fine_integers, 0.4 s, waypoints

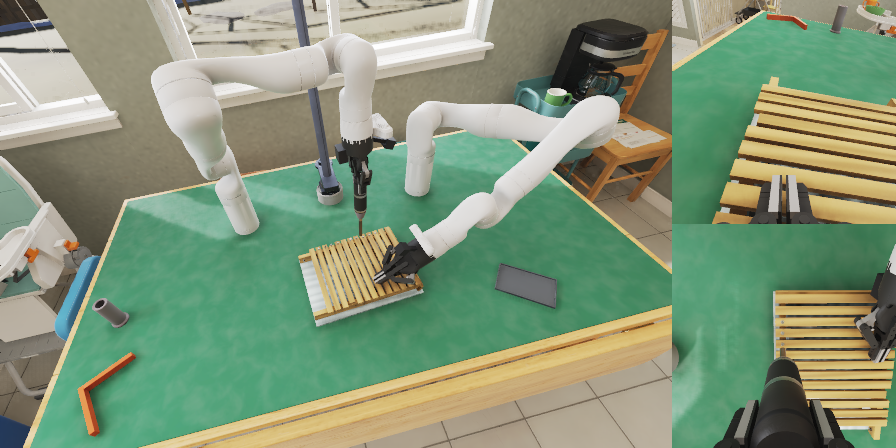R 279 53 275, 0 0 -100, 100 7 0, 36. L 451 63 69, 7 -86 -50, -98 -16 15, 3. Camera 908 -95 795, -69 8 -72, 21 97 -10
27926,5300,27470,-21401,-22986,-24,3603,45067,6335,6881,17562,-13604,8651,283

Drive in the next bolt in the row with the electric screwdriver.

27992,3872,27278,-21382,-23003,-1,2671,45057,6415,6638,17608,-13619,8593,703
